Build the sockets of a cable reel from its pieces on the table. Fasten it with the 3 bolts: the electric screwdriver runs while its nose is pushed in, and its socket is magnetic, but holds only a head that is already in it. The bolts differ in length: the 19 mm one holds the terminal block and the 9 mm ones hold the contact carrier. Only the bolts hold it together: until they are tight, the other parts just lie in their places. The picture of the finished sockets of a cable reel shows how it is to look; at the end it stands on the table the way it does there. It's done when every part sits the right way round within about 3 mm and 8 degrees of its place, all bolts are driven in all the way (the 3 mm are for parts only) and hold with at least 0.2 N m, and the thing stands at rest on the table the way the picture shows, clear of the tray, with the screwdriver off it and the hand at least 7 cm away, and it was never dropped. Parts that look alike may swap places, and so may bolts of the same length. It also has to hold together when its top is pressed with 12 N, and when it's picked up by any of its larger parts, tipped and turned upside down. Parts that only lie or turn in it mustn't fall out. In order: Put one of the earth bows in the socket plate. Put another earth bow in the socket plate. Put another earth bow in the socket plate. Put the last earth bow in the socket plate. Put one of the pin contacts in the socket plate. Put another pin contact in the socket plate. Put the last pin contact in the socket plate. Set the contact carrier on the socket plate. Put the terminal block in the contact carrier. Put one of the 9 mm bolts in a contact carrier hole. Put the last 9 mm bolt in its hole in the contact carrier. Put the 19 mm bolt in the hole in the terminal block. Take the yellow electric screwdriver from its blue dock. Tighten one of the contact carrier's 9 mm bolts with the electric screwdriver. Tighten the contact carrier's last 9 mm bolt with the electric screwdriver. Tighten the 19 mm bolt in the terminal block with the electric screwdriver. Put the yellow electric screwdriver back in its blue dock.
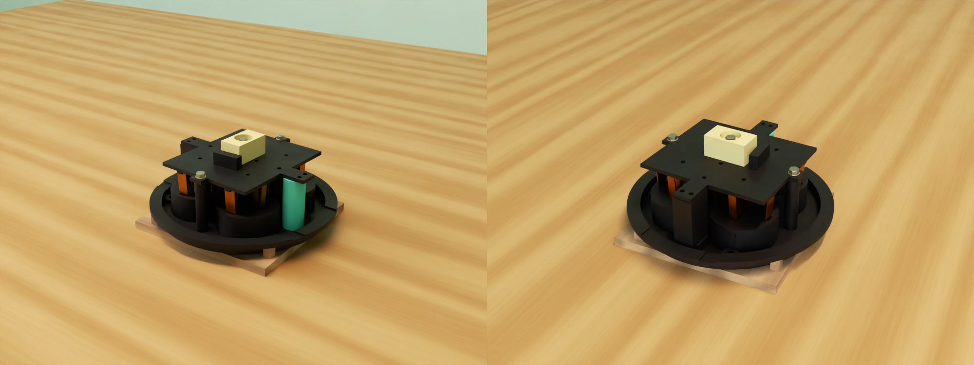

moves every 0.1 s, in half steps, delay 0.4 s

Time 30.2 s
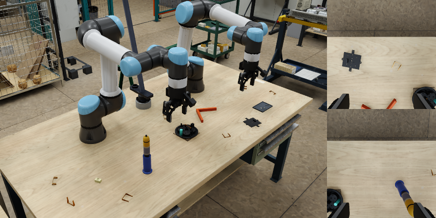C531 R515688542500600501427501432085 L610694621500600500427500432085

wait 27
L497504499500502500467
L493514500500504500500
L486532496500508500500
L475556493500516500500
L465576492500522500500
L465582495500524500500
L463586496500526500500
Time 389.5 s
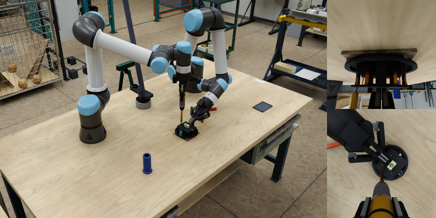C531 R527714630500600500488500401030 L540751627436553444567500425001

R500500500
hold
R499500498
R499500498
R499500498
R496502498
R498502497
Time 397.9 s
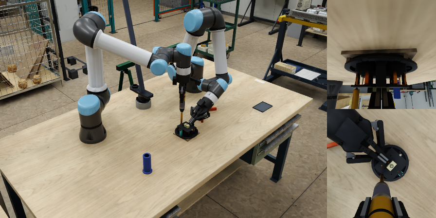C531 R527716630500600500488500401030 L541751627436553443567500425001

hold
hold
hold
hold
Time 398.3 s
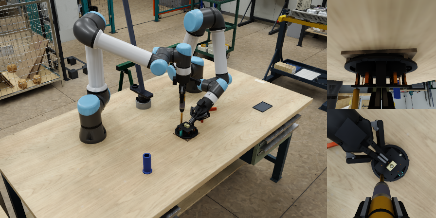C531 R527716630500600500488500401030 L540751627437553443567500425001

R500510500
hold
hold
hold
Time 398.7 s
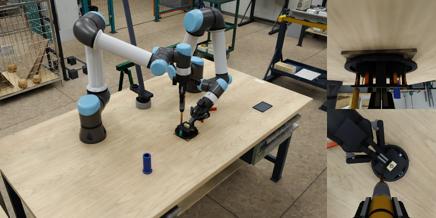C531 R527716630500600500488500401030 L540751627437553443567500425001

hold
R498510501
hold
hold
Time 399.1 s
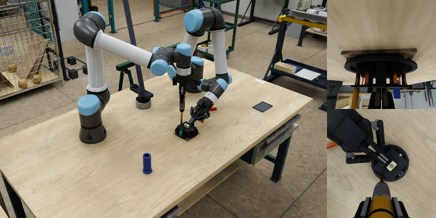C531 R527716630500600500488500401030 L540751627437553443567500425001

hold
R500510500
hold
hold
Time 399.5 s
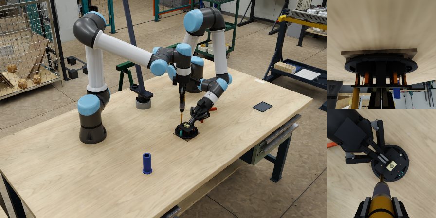C531 R527717630500600500488500401030 L540751627437553443567500425001

hold
hold
hold
hold
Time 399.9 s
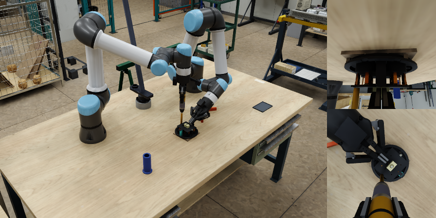C531 R527717630500600500488500401030 L540751627437553443567500425001

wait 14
R498508501
R498500501
R498488501
R500480500
R500472500
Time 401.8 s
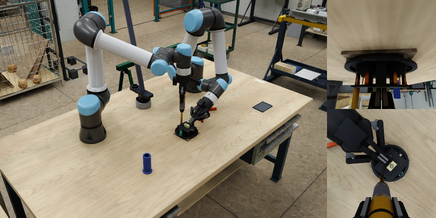C531 R527717630500600500488500401030 L540751627437553443567500425001

R502466496
R508468491
R515474482503500501500
R522478474
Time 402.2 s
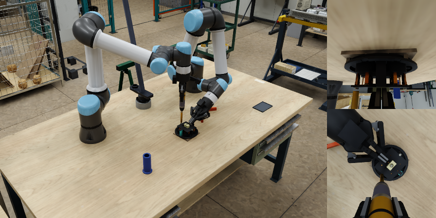C531 R527714630500600500488500401030 L540751627437553443567500425001

R524480470
R524480470
R517486478501500497500
R511492487
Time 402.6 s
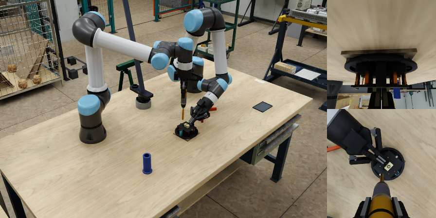C531 R529707627500600501488501401030 L540751627437553443567500425001

R507494492
hold
L500504500
hold
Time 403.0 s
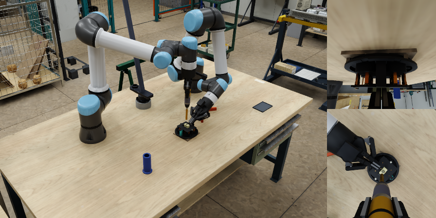C531 R533704622501600502488502401030 L540751627437553443567500425001

L500506500
hold
hold
hold
L500504500
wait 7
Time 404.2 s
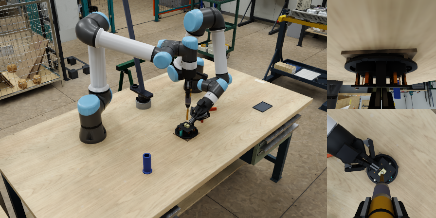C531 R534704621501600502488502401030 L540751627436553444567500425001

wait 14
L498500501
L499492503
L501482502
L502472499
L495476496498502504515
L487486489492502509500
L483496482489500513500
L481504479487500514500
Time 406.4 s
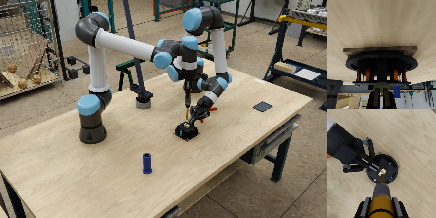C531 R534704621501600502488502401030 L541749627437553444567500425004

L483508482488502511500
L488508491
L494506497498500504500
hold
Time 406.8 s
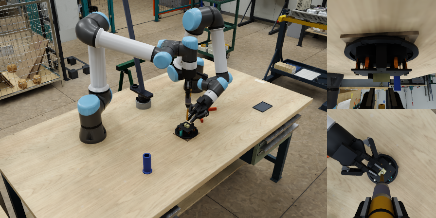C531 R534704621501600502488502401030 L538745625434547442566501425019

hold
hold
hold
hold
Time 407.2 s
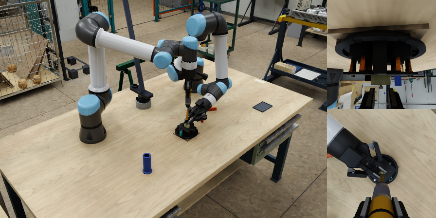C531 R534704621501600502488502401030 L536747622431540440566500425019

L500502500
L500504500
L500504500
L500504500
hold
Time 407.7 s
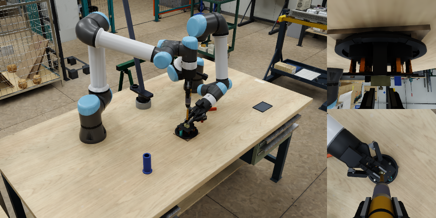C531 R534704621501600502488502401030 L536747622431540440566500425019

hold
hold
L500506500
hold
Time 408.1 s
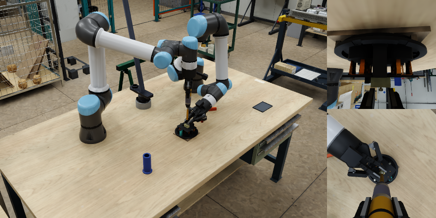C531 R534704621501600502488502401030 L536747622431540440566500425019

hold
hold
hold
hold
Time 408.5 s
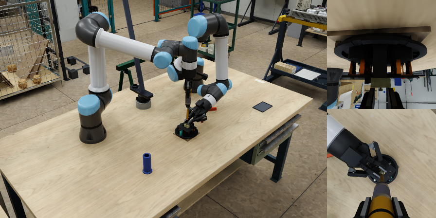C531 R534704621501600502488502401030 L536747622431539440566500425019

L498504501
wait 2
R500502500
R498510501
R497518499
R497524499
R499524498
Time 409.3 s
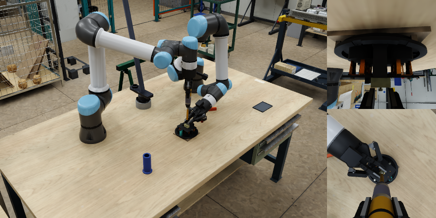C531 R534704621501600502488502401030 L536747622431539440566500425019

R500518500
R500506500
hold
hold
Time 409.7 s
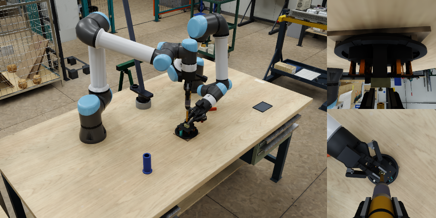C531 R533708621501600502488502401030 L536747622431539440566500425019

hold
R500500500
hold
hold
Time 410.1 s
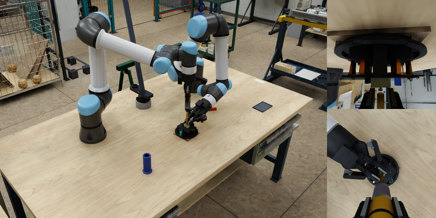C531 R533710621501600502488502401030 L536747622431539440566500425019

R500500500
hold
R500502500
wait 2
R500500500
R502502499
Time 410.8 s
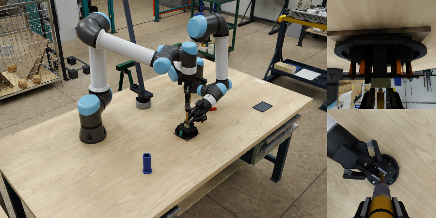C531 R533711621501600502488502401030 L536747622431539440566500425019

hold
R503502501
R502498503
R500500504
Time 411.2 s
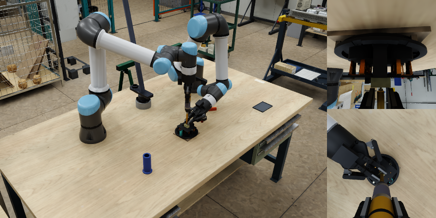C531 R533711621501600502488502401030 L536747622431539440566500425019

R498500504
R497502502
R496502500
R496502498
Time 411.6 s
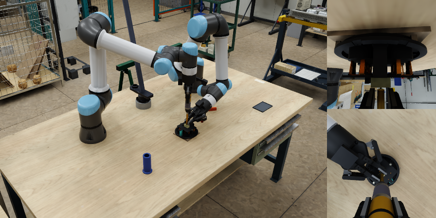C531 R534711621500600502488502401030 L536747622431539440566500425019

R498502497
R498502497
R501500497
hold
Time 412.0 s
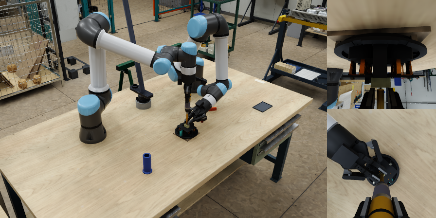C531 R533711621501600501488501401030 L536747622431539440566500425019

R502500499
R501500502
hold
hold
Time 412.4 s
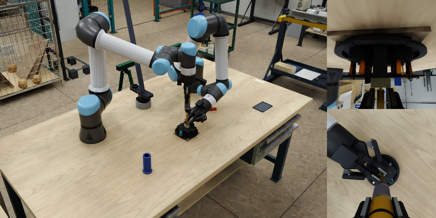C531 R533711621502600502488502401030 L536747622431539440566500425019

hold
hold
hold
hold
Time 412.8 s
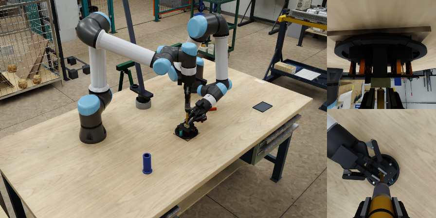C531 R533711621501600502488502401030 L536747622431539440566500425019

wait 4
R500502500
R500506500
R500510500
R500510500
R500508500
R500508500
hold
R498510501
hold
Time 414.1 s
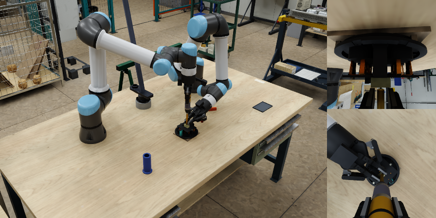C531 R533712621501600502488502401030 L536747622431539440566500425019

hold
hold
R499510498
hold
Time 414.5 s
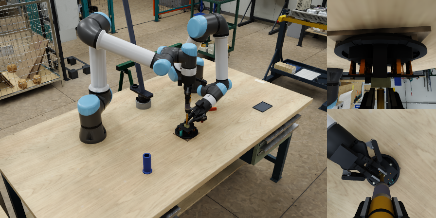C531 R533713621501600502488502401030 L536747622431539440566500425019

R500510500
hold
hold
hold
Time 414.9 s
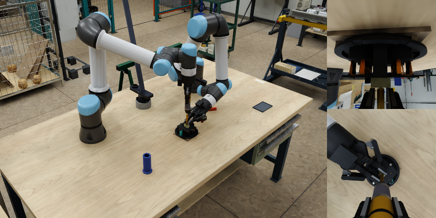C531 R533713621501600502488502401030 L536747622431539440566500425019

R500510500
hold
hold
R498510501
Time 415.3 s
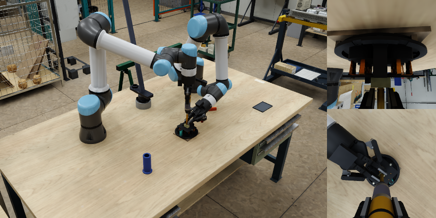C531 R533713621501600502488502401030 L536747622431539440566500425019

hold
hold
R500512500
hold
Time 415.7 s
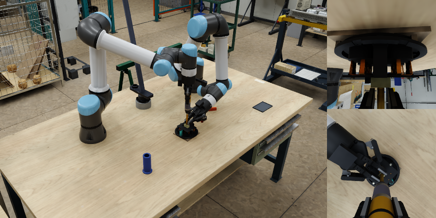C531 R533713621501600502488502401030 L536747622431539440566500425019

hold
hold
hold
hold
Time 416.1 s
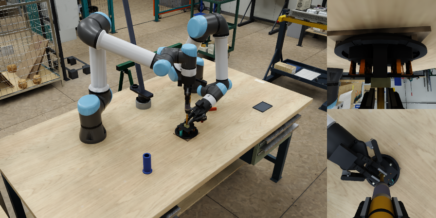C531 R533713621501600502488502401030 L536747622431539440566500425019

hold
hold
hold
hold
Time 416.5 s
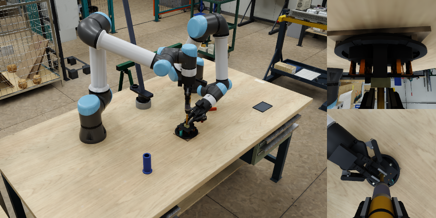C531 R533713621501600502488502401030 L536747622431539440566500425019

hold
hold
R499510498
hold
